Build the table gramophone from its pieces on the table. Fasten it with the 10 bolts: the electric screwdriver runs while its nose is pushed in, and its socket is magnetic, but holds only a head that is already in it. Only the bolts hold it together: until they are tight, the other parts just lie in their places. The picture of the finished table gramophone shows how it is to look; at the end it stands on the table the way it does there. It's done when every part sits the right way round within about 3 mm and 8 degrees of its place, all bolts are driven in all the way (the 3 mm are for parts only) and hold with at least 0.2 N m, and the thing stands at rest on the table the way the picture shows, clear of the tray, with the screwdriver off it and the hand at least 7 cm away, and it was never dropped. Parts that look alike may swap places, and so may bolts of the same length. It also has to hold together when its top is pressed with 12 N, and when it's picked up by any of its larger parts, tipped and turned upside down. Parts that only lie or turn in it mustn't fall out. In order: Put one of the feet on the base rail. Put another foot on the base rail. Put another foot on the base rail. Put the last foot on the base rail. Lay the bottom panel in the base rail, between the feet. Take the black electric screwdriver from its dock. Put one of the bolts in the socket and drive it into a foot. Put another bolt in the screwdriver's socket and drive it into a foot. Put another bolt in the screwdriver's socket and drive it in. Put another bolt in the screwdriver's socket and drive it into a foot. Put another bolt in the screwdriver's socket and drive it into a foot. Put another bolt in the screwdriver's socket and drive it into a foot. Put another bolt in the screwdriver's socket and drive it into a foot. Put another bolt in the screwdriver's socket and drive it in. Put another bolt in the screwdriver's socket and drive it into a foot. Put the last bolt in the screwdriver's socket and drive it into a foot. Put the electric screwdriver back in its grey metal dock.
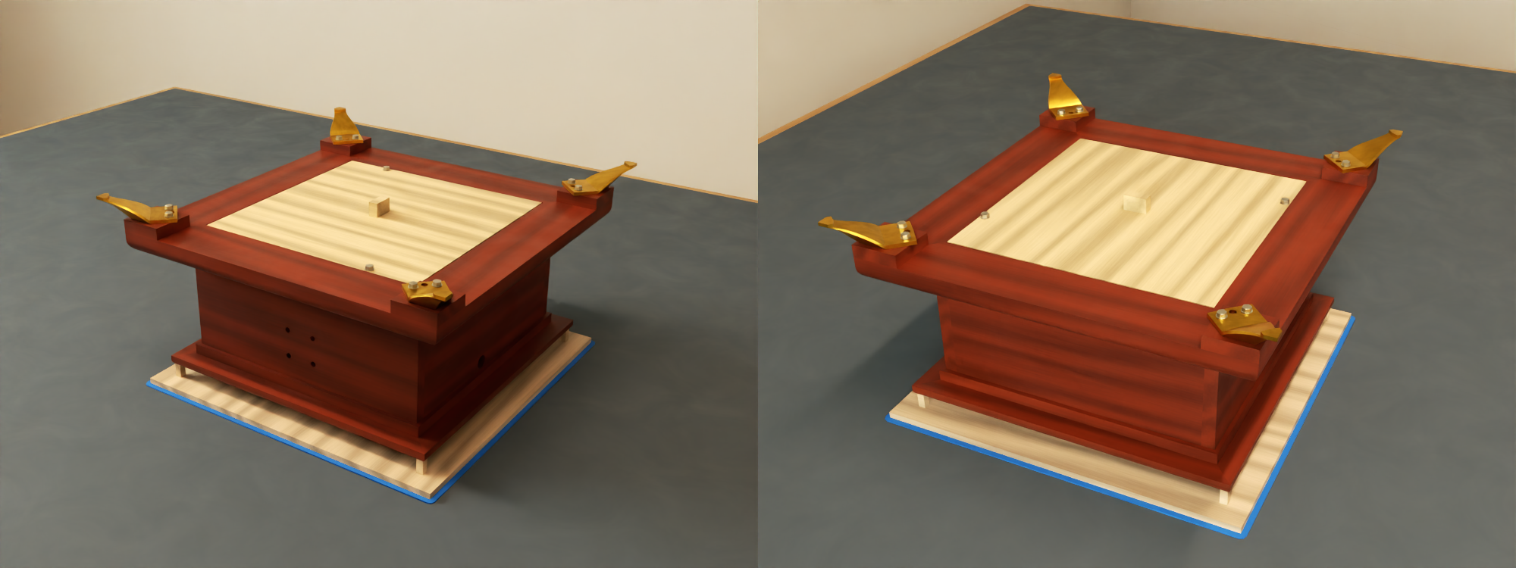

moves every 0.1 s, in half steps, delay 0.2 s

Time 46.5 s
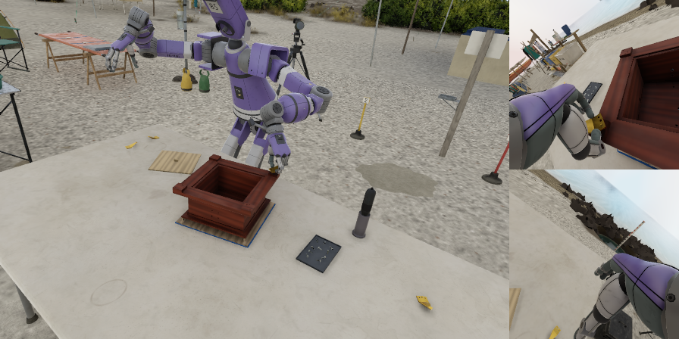C530 R371593619500600500439500421096t515488623i521606624m504606625r487607622e374585701 L535654520501600497462503592014t518473607i518434609m506455563r490457555e581606597

hold
hold
Lt500493497
hold
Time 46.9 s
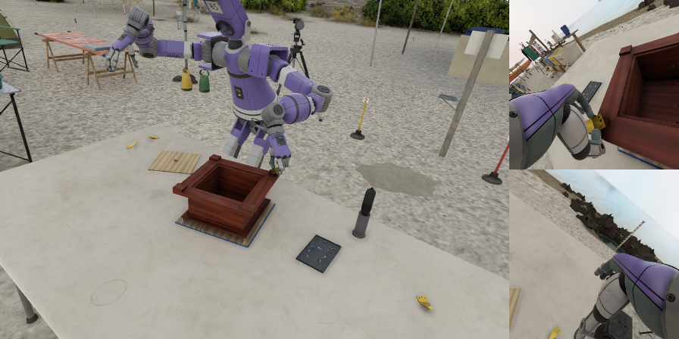C530 R371593619500600500439500421096t515488623i521606624m504606625r487607622e374585701 L536655521501600497463503593014t518473607i518434609m506455563r490457555e582605598

hold
L500502500
L500504500
L500506500
L500506500
L500504500
L500504500
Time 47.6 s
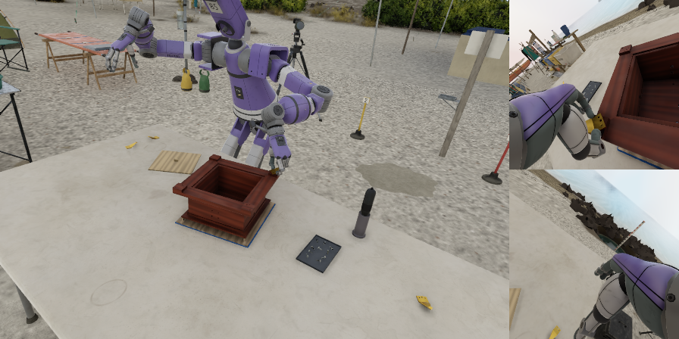C530 R371593619500600500439500421096t515488623i521606624m504606625r487607622e374585701 L536656521501600497463503593014t518473607i518434609m506455563r490457555e582605598

L500504500
hold
hold
hold
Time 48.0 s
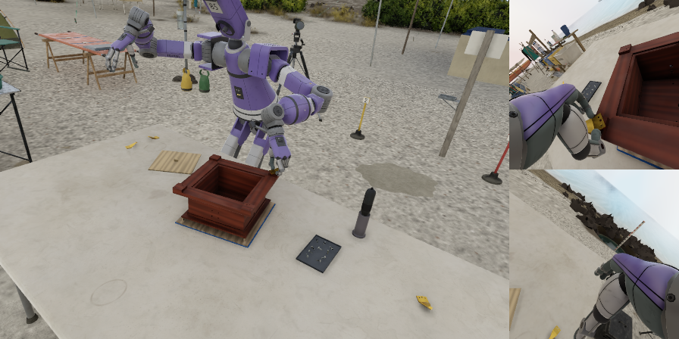C530 R371593619500600500439500421096t515488623i521606624m504606625r487607622e374585701 L536656521501600497463503593014t518473607i518434609m506455563r490457555e582606598

hold
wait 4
Le494528506
hold
hold
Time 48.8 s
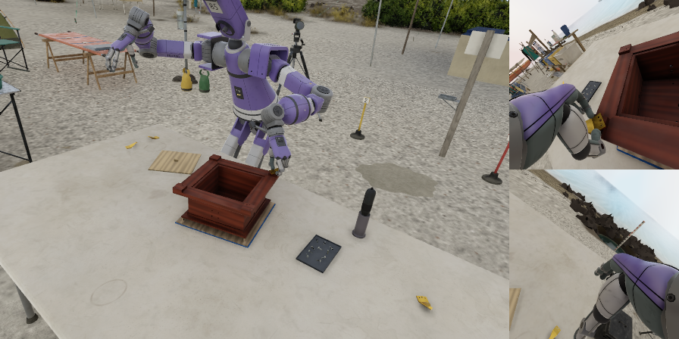C530 R371593619500600500439500421096t515488623i521606624m504606625r487607622e374585701 L536656521501600497463503593014t518473607i518434609m506455563r490457555e582606598

Lt500493497i501509496
hold
Lt500495499i501506498
Lt500499500i501502500
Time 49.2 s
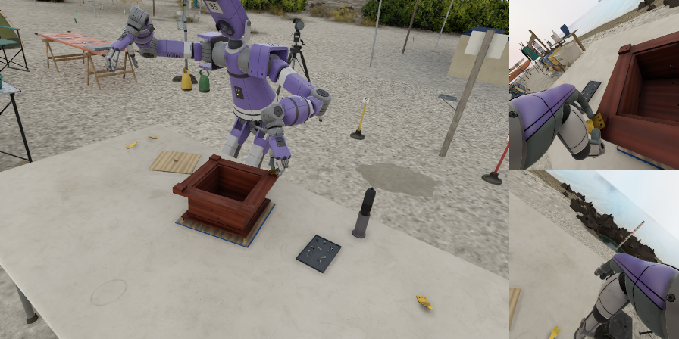C530 R371593619500600500439500421096t515488623i521606624m504606625r487607622e374585701 L536657521501600497463503593013t518473606i518435608m506455563r490457555e581609599

Lt500501500i500499500
Lt500502500i500498500
Lt500503500i500497500
Lt500504500i500497500
Lt499507501i499492500m500501503r500501502
Lt498507501m500501506r500501505
Lt498505500i498494499r500501505
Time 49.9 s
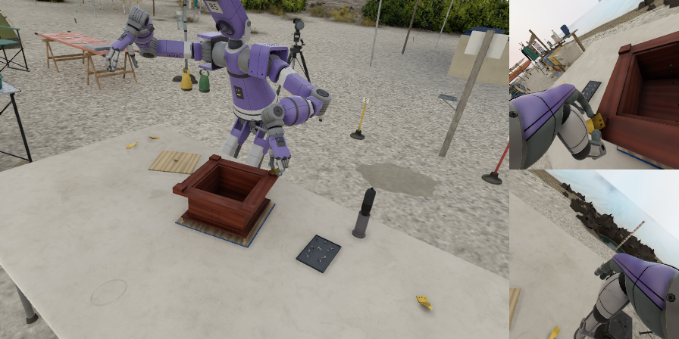C530 R371593619500600500439500421096t515488623i521606624m504606625r487607622e374585701 L536657521501600497463503593016t518475606i518433608m506455563r490457555e581609599

Li499497499m500500506r500501505
Lt499500500i500499500m500501507r500502506
Lt500497499i500504499m500501504
L500496500t501494499i501506499m500500498r500500499
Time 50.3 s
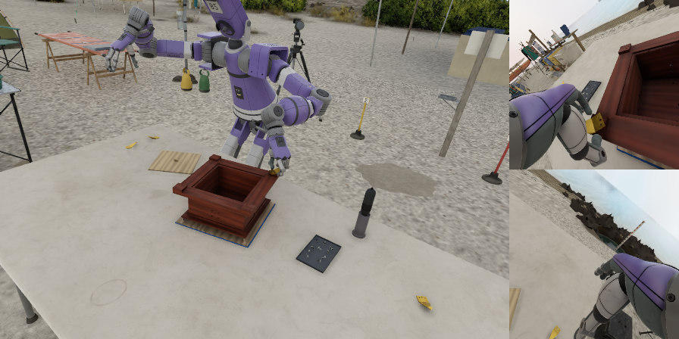C530 R371593619500600500439500421096t515488623i521606624m504606625r487607622e374585701 L536657521501600497463503593026t516482607i516426608m506456568r490458560e581609599

L502484501t501500500i500499500m500500499r500500499
L504470505t500501501i499497501m500500502r500500501
L508462514
L510462519r500500502
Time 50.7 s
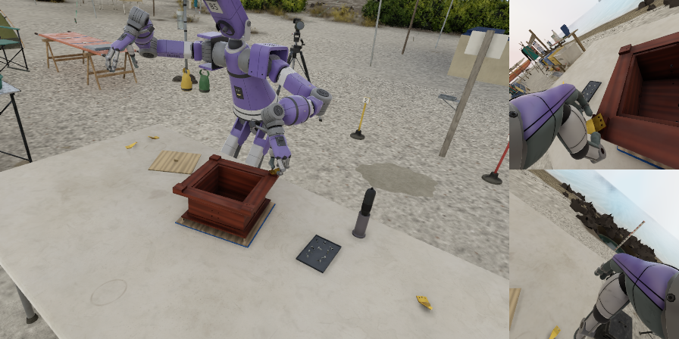C530 R371593619500600500439500421096t515488623i521606624m504606625r487607622e374585701 L536655521501600497463503593020t517478606i517429607m506456571r490459563e581608599

L506468517
L505480512
hold
hold
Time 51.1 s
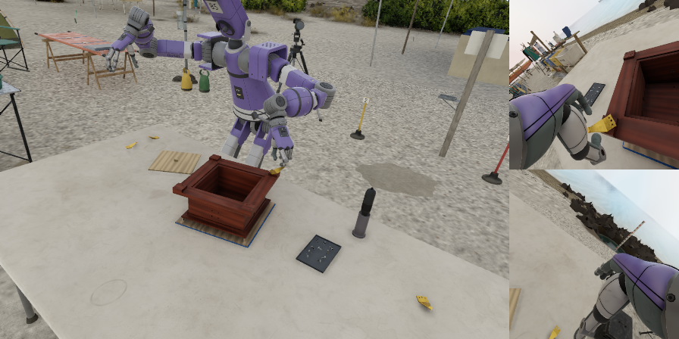C530 R371593619500600500439500421096t515488623i521606624m504606625r487607622e374585701 L538648524501600496463504593024t516480607i516426608m506457574r490460566e585601600

hold
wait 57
Rm500498500
Ri498500500m500481499r500489501
Ri496500500m500456485r500458494
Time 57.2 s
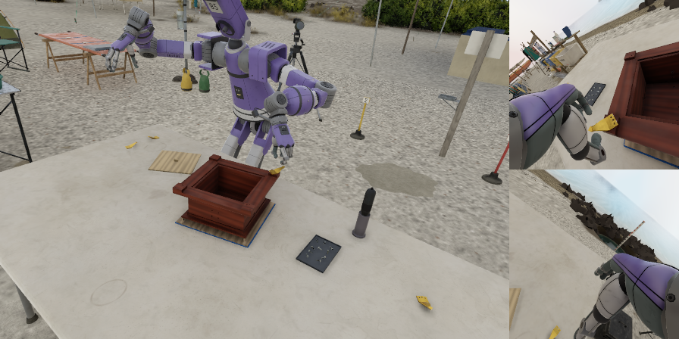C530 R371593619500600500439500421096t515488623i521606624m504606625r487607622e374585701 L538647525501600497463503593024t516480607i516426608m506457574r490460566e585601600

Ri495500500m502446462r502437467
Rm502460457r503451448
Ri498500500m502484470r502479458
Rr501497480
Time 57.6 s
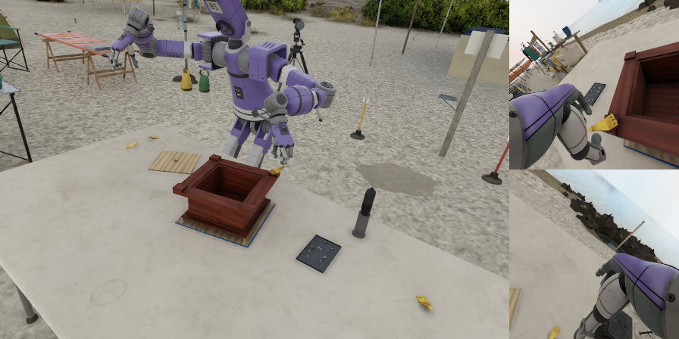C530 R371593619500600500439500421076t515488623i517605624m505552598r489549601e374585701 L538647525501600497463503593024t516480607i516426608m506457574r490460566e585601600

Rm500499494r500499493
Rm500500496r500500495
Rm500500497
R503502499
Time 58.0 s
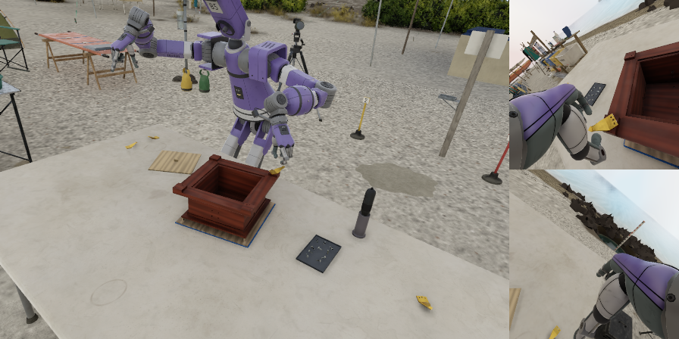C530 R371593619500600500439500421072t515488623i515605624m506544577r490539568e374585701 L538647525501600497463503593024t516480607i516426608m506457574r490460566e585601600

R507506495499500495500
R515510490495498488500
R524514486493498484500e499506506
R533520482491500476500 Le501492498
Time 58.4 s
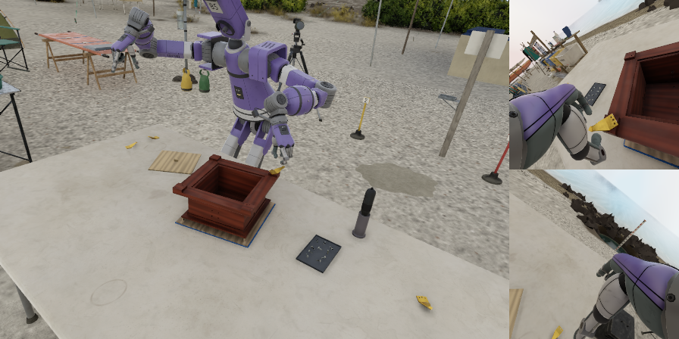C530 R372594618503600499439501421072t515488623i515606624m506544575r490540566e374585701 L538647525501600497463503593024t516480607i516426608m506457574r490460566e585601600

R541522480488500468500e500510509
R552524477487500463500
R561526477487502454500e500514512
R571524476486504444500e498516515
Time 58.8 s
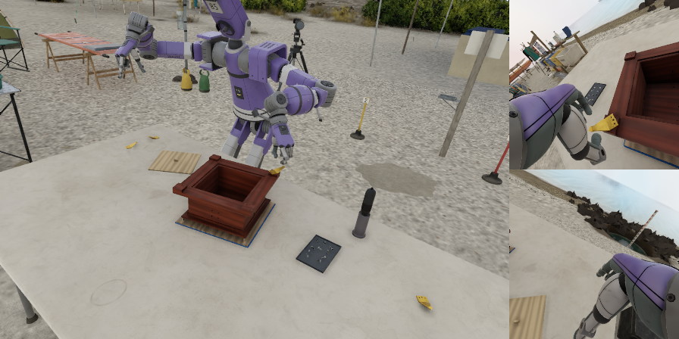C530 R381598614522597491440507420072t515488623i515606624m506544575r490540566e374587702 L538646525501600497463503593024t516480607i516426608m506457574r490460566e586600600

R575516478487508437500e500518516
R580510481490512425500e500522516
R580496481493518415500e501520519
R573492484499520409500e501524519
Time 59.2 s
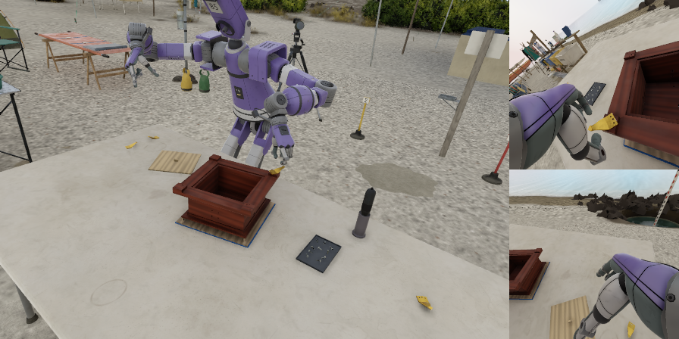C530 R395602609555582483443522421072t515488623i515606624m506544575r490540566e374591704 L538647525501600497463503593024t516480607i516426608m506457574r490460566e586600600

R567478483502526400500e501524522
R549470482510530393500e503526523
R529464482516534387500e503524523
R504458481517534385500e504522525
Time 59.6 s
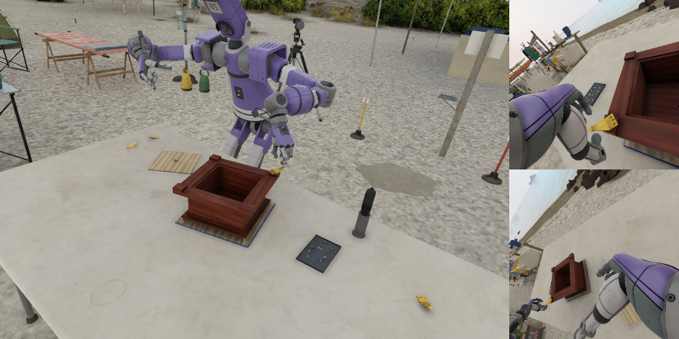C530 R415596604592521467461561431072t515488623i515606624m506544575r490540566e374596708 L538647525501600497463503593024t516480607i516426608m506457574r490460566e586600600

R483442481513532388500
R465414485504526401500e503510515
R453402489495524412500e500502512
R437402494494526414500e500502512
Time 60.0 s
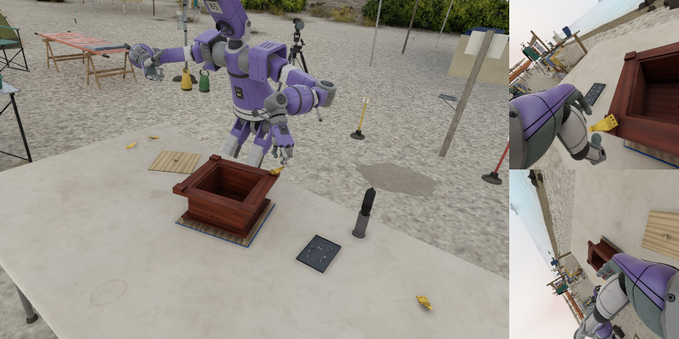C530 R414582599570454446509582443072t515488623i515606624m506544575r490540566e375601713 L538646525501600497463503593024t516480607i516426608m506457574r490460566e586600600

R423418498498526414500e503504511
R414438497502524416500
R409460499507524414500
R409488499515524414500 L500502500
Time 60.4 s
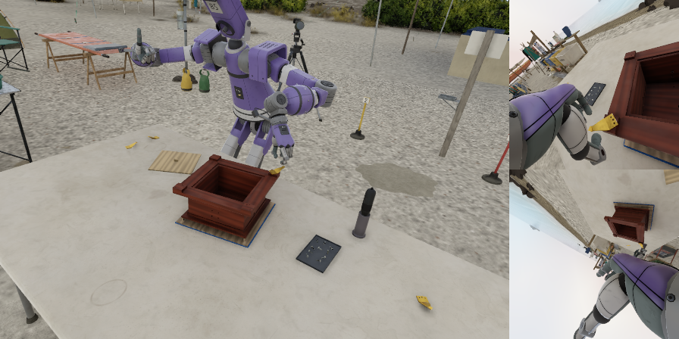C530 R397561598517424438545562436072t515488623i515606624m506544575r490540566e375601716 L538646525501600497463503593024t516480607i516426608m506457574r490460566e586600600

R418510502519520419500e500498512
R427532502523518419500
R436554503530516416500e501504510
R456566509534512420500e501504510
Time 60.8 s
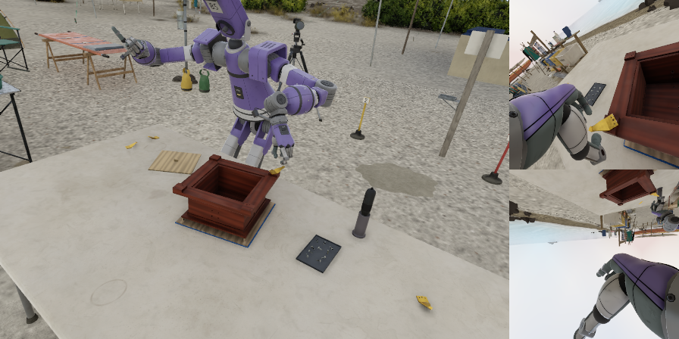C530 R378559597468434433563538433072t515488623i515606624m506544575r490540566e375601718 L538646525501600497463503593024t516480607i516426608m506457574r490460566e586600600

R467578513538510425500e501500510
R474592522543512428500e500496512
R477602533551514428500
R486606545552514429500e501490514
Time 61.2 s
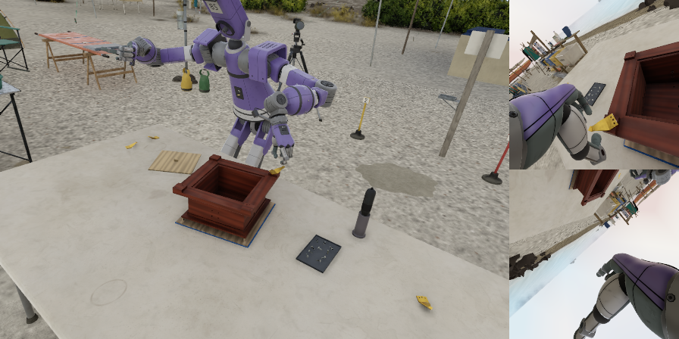C530 R366575599434483427572514432072t515488623i515606624m506544575r490540566e375602720 L538647525501600497463503593024t516480607i516426608m506457574r490460566e586600600

R503596555552512433500
R518586561552508437500
R531572566550504441500
R540554567546500448500
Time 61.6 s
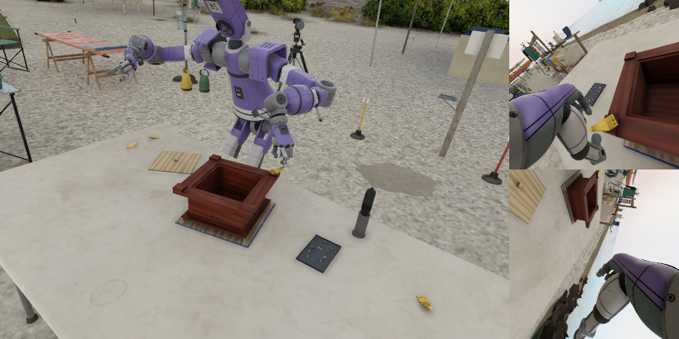C530 R363600609435545439569503428072t515488623i515606624m506544575r490540566e376599723 L538646525501600497463503593024t516480607i516426608m506457574r490460566e586600600

R546542568544498451500
R547530566539496456500
R547518563534494460500
R544508560531492465500
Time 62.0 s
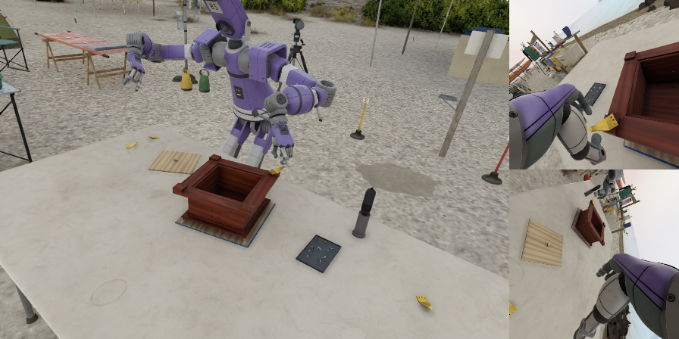C530 R374615626464587466569500428072t515488623i515606624m506544575r490540566e376597727 L538646525501600497463503593024t516480607i516426608m506457574r490460566e586600600

R538502554529492470500
R532498548524492474500
R527496541520492477500
R522496533517494482500
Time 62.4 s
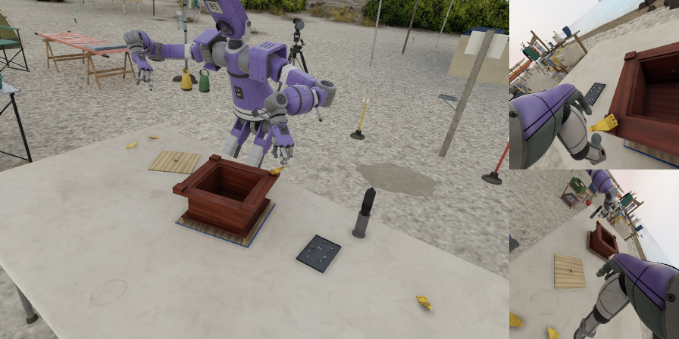C530 R384617640489598485573498432072t515488623i515606624m506544575r490540566e376596729 L538646525501600497463503593024t516480607i516426608m506457574r490460566e586600600

R516494525511494488500
R511494518509496492500
R507498508506498494500
R503500502
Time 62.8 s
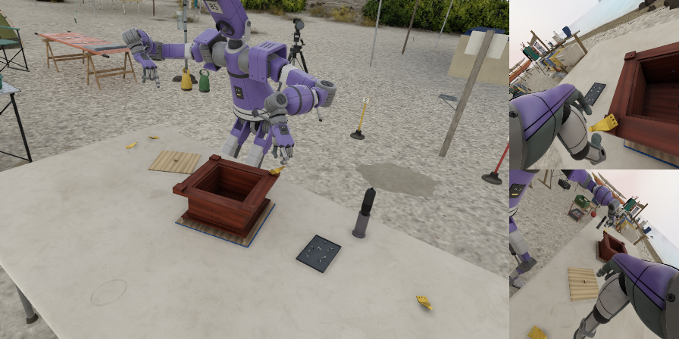C530 R389616648501600496576497435072t515488623i515606624m506544575r490540566e376595730 L538646525501600497463503593024t516480607i516426608m506457574r490460566e586600600

R500500500
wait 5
R500504500t500503501i500498501 L497498501
R498518503t500508502i500492502 L488490500497506501500
R496538507t500511501i500488501 L473482499496514500500
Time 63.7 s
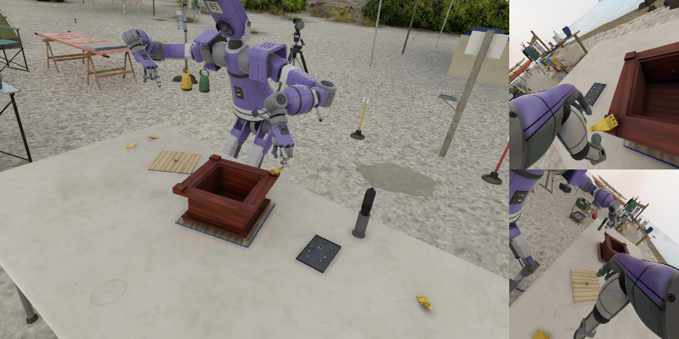C530 R390616648503600498576496436072t515488623i515606624m506544575r490540566e376595730 L538646525501600497463503593024t516480607i516426608m506457574r490460566e586600600

R493564508t500512500i500489500 L454472499493524500500
R491584508t500509498i500493498 L439460498490532501500
R488592509t500509493i500492490 L427456500487538502500
R487594511t500511485i500488482 L422452499487540502500
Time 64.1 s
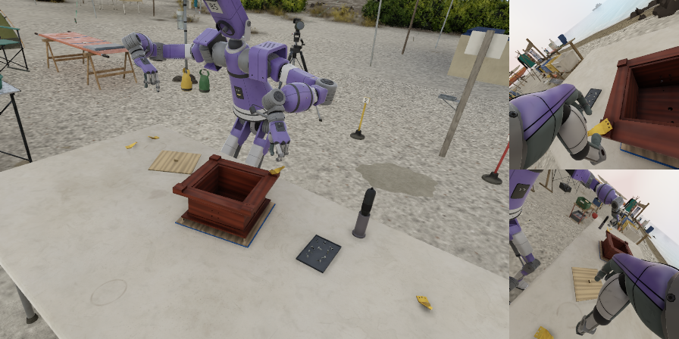C530 R389624649503600498576497436053t515500625i515592626m506544575r490540566e377597733 L533643525500600493472506596024t516480607i516426608m506457574r490460566e585597599

R487594511t501510485i501490485 L423456498487538502500
R486598508t501509489 L421454497486538504500
R486598508t500505495i500497498 L423454498486540504500
R488598509i500497499 L426452497487540502500
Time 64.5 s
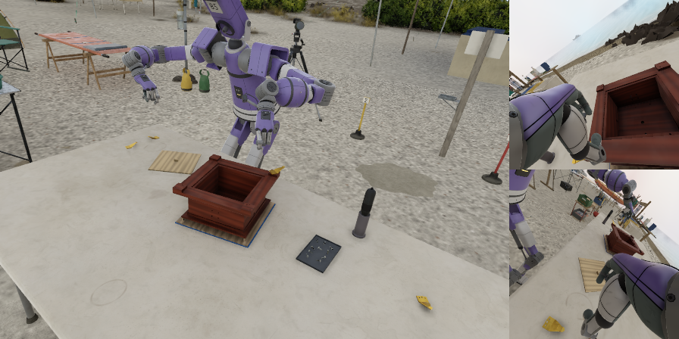C530 R386645652503600498576496436032t516514611i516578609m506544575r490540566e379601737 L516633524496599484501516599024t516480607i516426608m506457574r490460566e582599596

R490598510t500503499e505524496 L426452497486540501500
R490600510t501508498i501493498m500500497r500501498 L423450498485540503500
R489592507t501513497i502489496r500500497 L430456497489536503500
R492582507t500498501i500501501m500500501r500500501 L439462498489530503500
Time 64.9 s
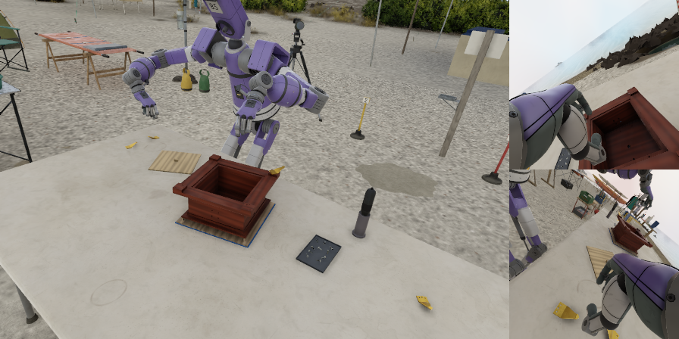C530 R384667653503600498577496436025t516519606i516574607m506544575r490540566e381607736 L499622523489597476530526592024t516480607i516426608m506457574r490460566e575606591

R493558505m500500502 L456474500492522502500
R496536502r500500502 L474484501495514501500
R497518501 L488490500
L497498501
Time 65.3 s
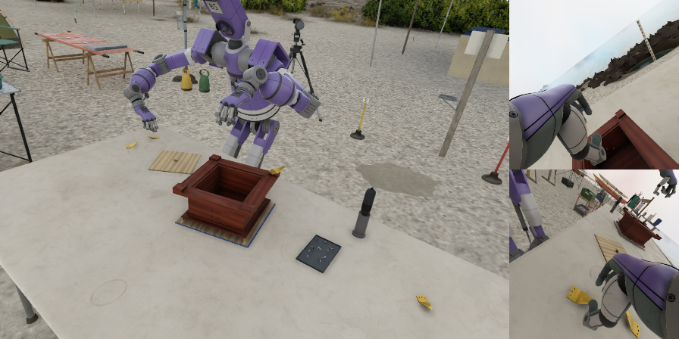C530 R382683655503600498577496436017t517525605i517570606m506544573r490540565e382614734 L487614522483594472548533581024t516480607i516426608m506457574r490460566e567609587

hold
hold
L500500500
hold
hold
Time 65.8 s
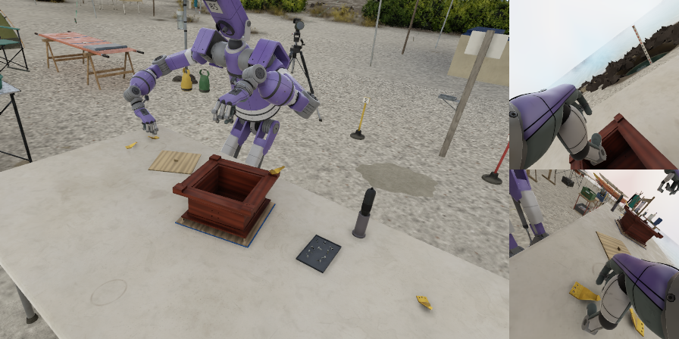C530 R381686655503600498576496436024t516520607i517574608m506544574r490540566e383615733 L484612523481594471551535579024t516480607i516426608m506457574r490460566e566609587

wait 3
R505504503500502500500
R513512510500504500500
R520518514500506500500 L500500500500502500500
R517520510500506500500
R512520507500504500500
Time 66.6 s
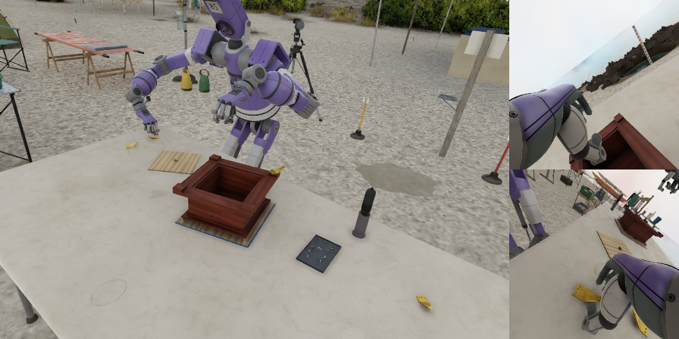C530 R383688656503600498575496434024t516520607i517574608m506544574r490540566e383614735 L484612523481594471551535579024t516480607i516426608m506457574r490460566e566609587

R504520505
R501518503
R499514502
R500508500
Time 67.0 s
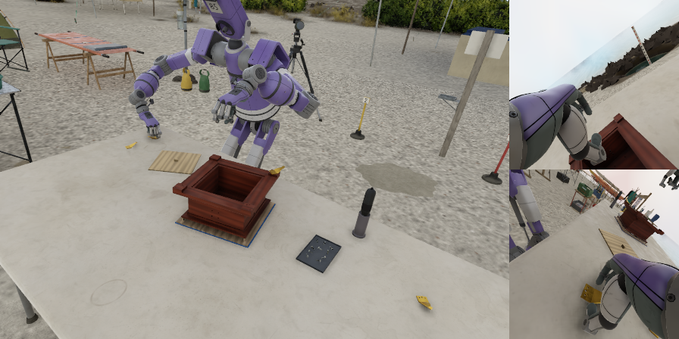C530 R385691658503600498573496432024t516520607i517574608m506544574r490540566e384615736 L484612523481594471552535578024t516480607i516426608m506457574r490460566e566609587

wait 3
R500500500
hold
R500502500
hold
R500502500
hold
